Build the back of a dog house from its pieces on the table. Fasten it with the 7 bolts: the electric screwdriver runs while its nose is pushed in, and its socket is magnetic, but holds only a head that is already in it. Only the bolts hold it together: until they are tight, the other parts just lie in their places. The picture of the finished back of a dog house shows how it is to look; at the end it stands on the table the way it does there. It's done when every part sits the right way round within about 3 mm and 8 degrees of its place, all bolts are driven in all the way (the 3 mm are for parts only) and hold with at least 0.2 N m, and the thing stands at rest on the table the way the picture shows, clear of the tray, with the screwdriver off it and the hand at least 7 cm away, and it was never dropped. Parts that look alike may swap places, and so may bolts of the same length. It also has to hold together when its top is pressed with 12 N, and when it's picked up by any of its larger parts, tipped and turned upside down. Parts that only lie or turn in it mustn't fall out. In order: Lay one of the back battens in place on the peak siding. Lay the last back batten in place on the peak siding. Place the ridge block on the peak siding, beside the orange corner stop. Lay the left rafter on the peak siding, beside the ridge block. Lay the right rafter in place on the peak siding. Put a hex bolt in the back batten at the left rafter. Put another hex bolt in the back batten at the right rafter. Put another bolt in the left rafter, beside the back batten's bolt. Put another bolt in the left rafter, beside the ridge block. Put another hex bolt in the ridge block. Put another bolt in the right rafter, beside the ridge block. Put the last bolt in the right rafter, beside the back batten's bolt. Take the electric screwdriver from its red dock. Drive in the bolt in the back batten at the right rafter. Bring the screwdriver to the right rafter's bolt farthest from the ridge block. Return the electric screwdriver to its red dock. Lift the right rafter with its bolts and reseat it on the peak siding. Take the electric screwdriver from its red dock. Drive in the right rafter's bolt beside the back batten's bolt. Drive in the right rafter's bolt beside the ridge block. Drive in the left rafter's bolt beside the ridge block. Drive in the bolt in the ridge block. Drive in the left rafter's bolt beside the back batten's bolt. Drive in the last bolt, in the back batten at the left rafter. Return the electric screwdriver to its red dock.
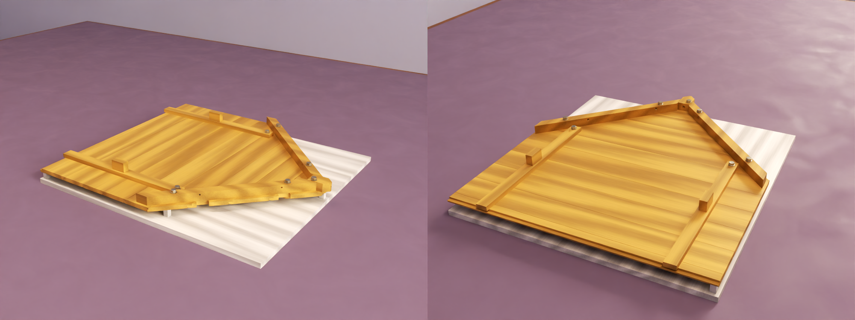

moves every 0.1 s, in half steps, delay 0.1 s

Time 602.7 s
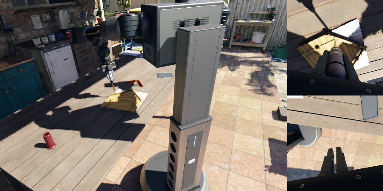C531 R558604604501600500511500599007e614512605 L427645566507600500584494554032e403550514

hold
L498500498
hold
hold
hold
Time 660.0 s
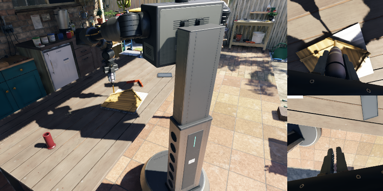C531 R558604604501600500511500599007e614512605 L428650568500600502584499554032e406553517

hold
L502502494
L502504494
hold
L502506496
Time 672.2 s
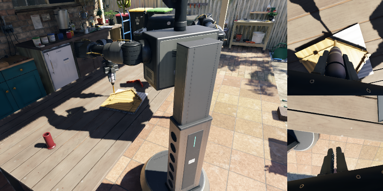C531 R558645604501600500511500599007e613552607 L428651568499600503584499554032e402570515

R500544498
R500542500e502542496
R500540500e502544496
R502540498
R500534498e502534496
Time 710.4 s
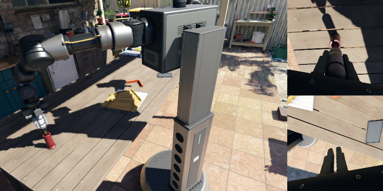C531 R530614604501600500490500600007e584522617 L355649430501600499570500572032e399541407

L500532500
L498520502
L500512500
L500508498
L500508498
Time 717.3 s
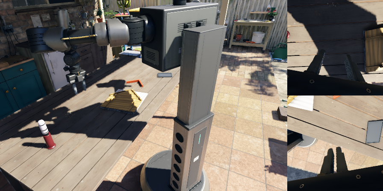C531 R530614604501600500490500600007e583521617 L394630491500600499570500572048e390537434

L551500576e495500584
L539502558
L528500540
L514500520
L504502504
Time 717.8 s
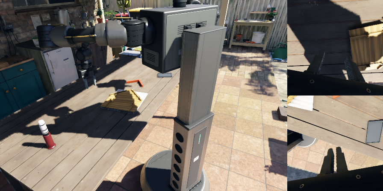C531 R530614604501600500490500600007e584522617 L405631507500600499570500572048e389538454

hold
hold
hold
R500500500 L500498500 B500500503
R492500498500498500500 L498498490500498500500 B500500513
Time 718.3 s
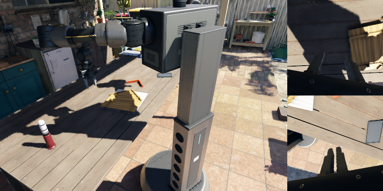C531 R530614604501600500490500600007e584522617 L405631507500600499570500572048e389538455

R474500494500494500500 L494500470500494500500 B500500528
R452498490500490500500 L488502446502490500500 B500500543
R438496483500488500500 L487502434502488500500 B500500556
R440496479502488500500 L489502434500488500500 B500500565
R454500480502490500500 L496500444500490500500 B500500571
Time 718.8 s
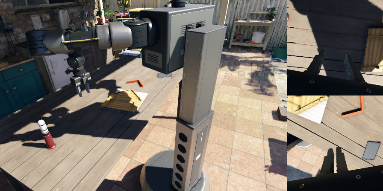C531 R502614597501600500469501595007e558522619 L400631476500600500553500585048e393538426

R472500486500492500500 L504498460500492500500 B500500572
R486500494 L506498480 B500500570
R498500500 L504498496 B500500566
R510500508500502500500 L498500514500502500500 B500500556
R522500518500506500500 L494500530500506500500 B500500544
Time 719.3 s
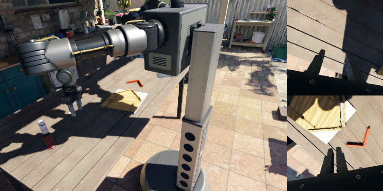C531 R467614577501600500442500581007e513522612 L406631432500600500525500597048e414538380

R534500528500510500500 L490498546500510500500 B500500529
R546502536500512500500 L485496560498512500500e467494558 B500500514
R550502540500512500500 L483496568498512500500
R544502536498510500500 L485498560500512500500
R530502524500508500500 L490500540500508500500
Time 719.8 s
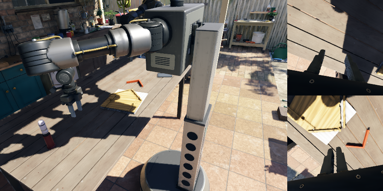C531 R468614579501600500443500582007e508522615 L405631434501600500527500596048e417538379

R514498508 L494500518
R506498498
R502498498500500500500
L500500500
R500500502
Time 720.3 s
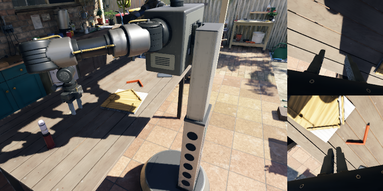C531 R471614581501600501446500584007e513522618 L404631438501600500529500596048e415538384

hold
hold
hold
hold
hold
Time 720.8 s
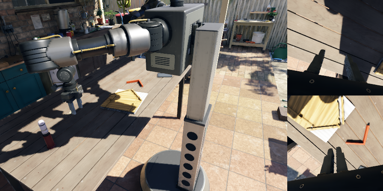C531 R471614581501600500446500584007e513522618 L404631438500600500529500596048e414538384

hold
hold
hold
hold
hold
hold
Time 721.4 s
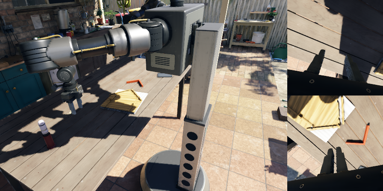C531 R471614581501600500446500584007e513522618 L404631438500600500529500596048e414538384

hold
hold
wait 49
R500504500
R492516502
R484532504500502500511
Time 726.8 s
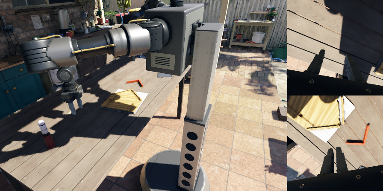C531 R471615581501600500446500584007e513522618 L404631438500600500529500596048e414538384

R474554506500504500500
R466572506500506500500
R460582504500506502500
R456586504500506502500
R454590504500506502500
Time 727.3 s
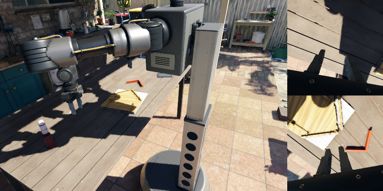C531 R463631582501600500449500586018e507533615 L404631438500600500529500596048e414538384

R454592506502506502500
R454592506502506502500
R456592504500508502500
R458590502500508502500
R460586502502506502500
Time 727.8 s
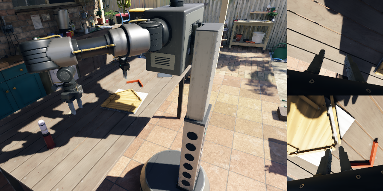C531 R451656584501600500455500589018e498550606 L404631438500600500529500596048e414538384

R468580502500504502500
R476574502500504502500
R486556502
R494536500
R498518500
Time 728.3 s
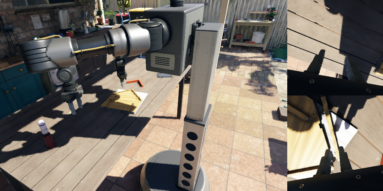C531 R445674584500600500458500591018e492565594 L404631438500600500529500596048e414538384

hold
hold
hold
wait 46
R500504500
R500518498
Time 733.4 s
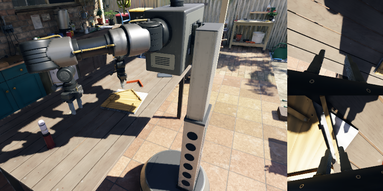C531 R445675584500600500458500591018e491566593 L404631438500600500529500596048e414538384

R502532498
R502542498
R502540502
R502532500
R500518500
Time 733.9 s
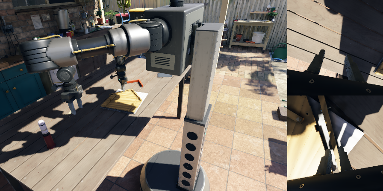C531 R445684584500600500458500591018e491572588 L404631438500600500529500596048e414538384

hold
hold
R500500500500500500482
hold
R500500500
hold
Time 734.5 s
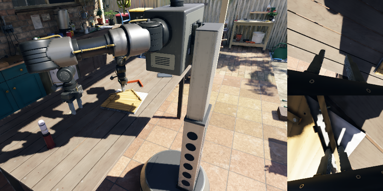C531 R445686584500600500458500591011e491574587 L404631438500600500529500596048e414538384

hold
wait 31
R500490500 L506500508502500500500
R500474500 L514502520506502498500
R502452500 L526502540512504496477
R506436500 L539502560518504494500
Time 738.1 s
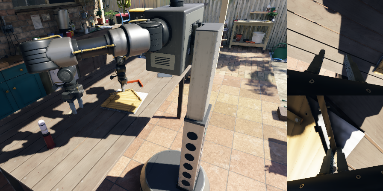C531 R445683584500600500457500591010e491572588 L405631440501600501529498596048e414539385

R510424488496504498500e506440542 L549500574524504492500
R516422468490512496500 L553502584526506492500
R525434442482520492500 L557504587528508492500
R529452416474528490500 L561506587528508490500
R533468400468534490500 L561506585528506488500e496526518
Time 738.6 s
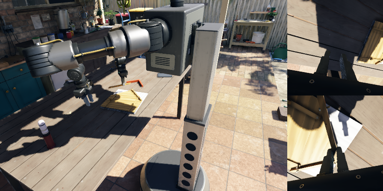C531 R448665577502600494465506593010e494560599 L418632459508597521534478592025e414544387

R533472392466538492500 L561504587528506488500
R533472392466540494500 L563502585528506490500
R529470394466540496500 L563500583528506490500
R531470396464538498500 L563500585528506488500
R529472398464538502500 L563500587526508488500
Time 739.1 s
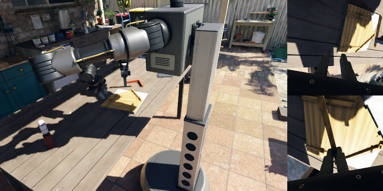C531 R456657551501594466498534594010e501565605 L434633481519588543535453581025e413552393

R529472398464540506500 L563502589526508488500
R529470396464540508500e560550515 L565502589526506488500e504548544
R527470400468536508500 L559510583522504490500
R525472412472532510500 L547522572518504492500
R519480434478528508500 L532530554
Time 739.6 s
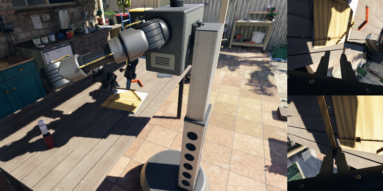C531 R463649524481580443525561576010e515576609 L451634504530575559534433567025e413565405

R512484456484520506500 L520526536506500498500
R506490474490512504500 L512518520
hold
L502502500500500500500
hold
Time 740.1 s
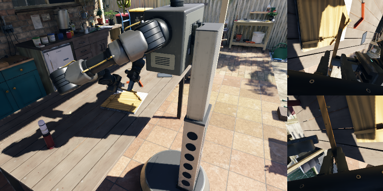C531 R466646514468571437533571563010e523585608 L456639512532571563533429563025e415573411

R500500500
hold
hold
hold
hold
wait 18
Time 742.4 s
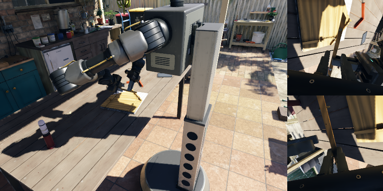C531 R466646514468571437533570563010e523585608 L456639512533571563532429563025e415573411

hold
hold
hold
hold
hold
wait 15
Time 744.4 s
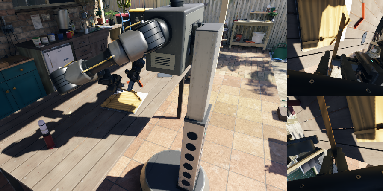C531 R466646514468571437533570563010e523585608 L456639512533571563532429563025e415573411

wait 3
L500502502
L504510512
L510520522
L512524524
L512524520
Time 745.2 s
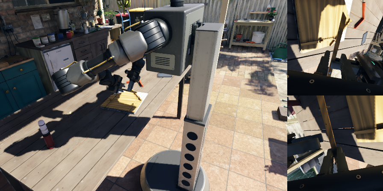C531 R466646514468571437533570563010e523585608 L457642515533571563532429563025e416574414

L510520516
L508516512
L502508506500500500500
hold
hold
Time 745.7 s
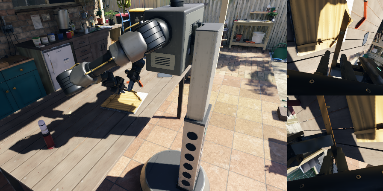C531 R466646514468571437533570563010e523585608 L459646518533571562533429563025e417578418

L500500500500500500475
hold
hold
hold
hold
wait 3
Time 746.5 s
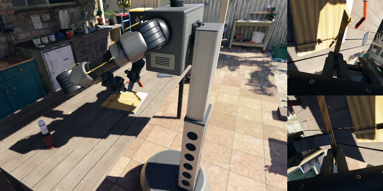C531 R466646514468571437533570563010e523585608 L459646519533571563532429563009e417578418

hold
L500500500
hold
hold
R500498500500500502516
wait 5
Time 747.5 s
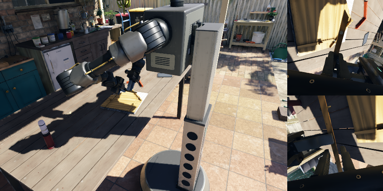C531 R466646514467571437532571563026e523585608 L459646518533571562533430563009e417578418

hold
hold
hold
hold
hold
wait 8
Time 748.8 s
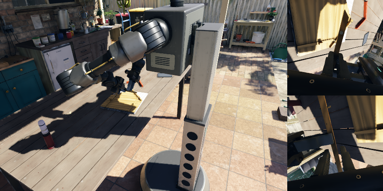C531 R466646514467571437532571563026e523585609 L459646519533571562533429563009e417578418

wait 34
R504494506 L496492492498500500500
R508484514 L488480482496496500500
R512472530502500498500 L472476470488486506500
R516466546508500494500 L454480458478474510500e480452490
R511464566518500490500 L442484451468466512500
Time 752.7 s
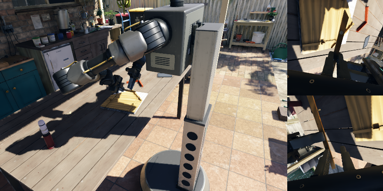C531 R468642518468572438533570564026e525582611 L455643514527575560530434569009e416575416

R505470580528498484500 L438484447460460512500
R497478590538498480500 L436482447456458510500
R493484594546500476500 L432478449456456508500
R493486594548500474500 L434478449456456504500
R493484594550500474500 L436478445456456500500
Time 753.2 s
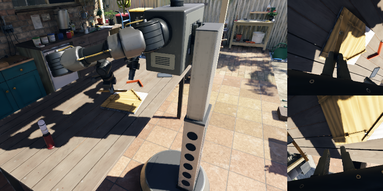C531 R468635540481591463541542581026e517563616 L438637501502593536503464593009e410558422

R493484588546500476500e424414469 L444478446458458496500e492436548
R493486580542500478500e430408465 L450480448460460494500e494430546
R495490562532500482500e446424468 L460484458468468494500e498434538
R496492542522500488500 L470486472478478496500e500444530
R498498524514500494500e478474482 L482492484486488498500
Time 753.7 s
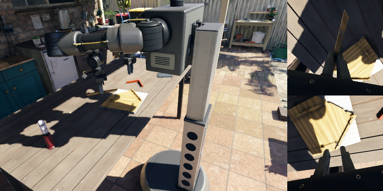C531 R467632560498600496546505589026e500542610 L425633489499600504471496595009e407542433

hold
hold
R502502498500500498500
hold
hold
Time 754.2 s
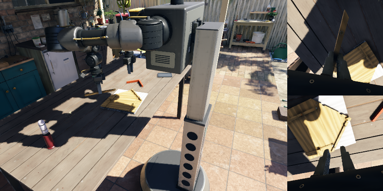C531 R467632561501600500546500589026e498539607 L424632487500600500467500595009e408537435

hold
R502498502 L500500502 B500500495
R508498508500502500500 L502500510500502500500 B500500485
R520500518500506500500 L504500526500506500500 B500500472
R532502528500510502500 L510498542500510500500 B500500460
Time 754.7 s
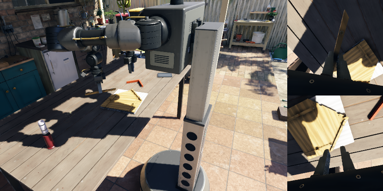C531 R470631564501600500549499587026e500539609 L424632492500600500471500596009e407537438

R540502530498512502500 L514498550500510500500 B500500450
R540500528498510500500 L516498548500510500500 B500500441
R536500520500508500500 L514500540500510500500 B500500433
R532498514502508500500 L514500532500508500500 B500500426
R528498510500508500500 L514498524500506500500 B500500423
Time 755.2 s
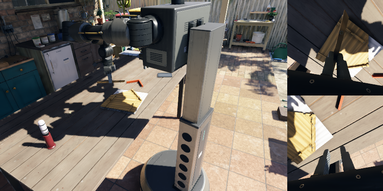C531 R501632584500600500573500568026e538539620 L436632528500600500501500600009e408538476

R522500506 L512498518500504502500 B500500422
R514500502500502500500 L508498510 B500500423
R504500500 L502500502500502500500 B500500425
R494498498 L496500494 B500500430
R484498496500498498500 L488500488502498500500 B500500438
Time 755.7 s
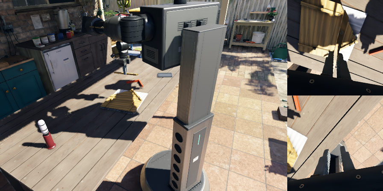C531 R539632592500600500591500542026e585539617 L459632560500600499532501595009e418538519

R476498496500494498500 L482500482502494500500 B500500447
R468500498500492500500 L476500478500492500500 B500500456
R464500500500492500500 L470500476500492500500 B500500468
R458500500500490500500 L466500472500490500500 B500500481
R452498500500490500500 L462500468500488498500 B500500492
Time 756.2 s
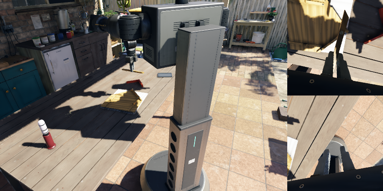C531 R552632592500600499595500532026e605540608 L470632569499600500542500591009e424538538

R452498498500490500500 L462500468500490498500e466494472
R462498498500492500500 L470500474500492500500
R478500498502494500500 L482500484
R492502500 L494500492498498500500
hold
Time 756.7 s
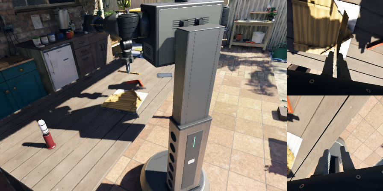C531 R544632592500600500592500538026e598539607 L463632563500600500536500593009e417537534

R500500502
hold
hold
hold
hold
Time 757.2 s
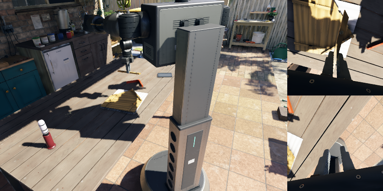C531 R543632592500600500592500538026e597539607 L463632563500600499536501593009e417537534

hold
hold
hold
hold
hold
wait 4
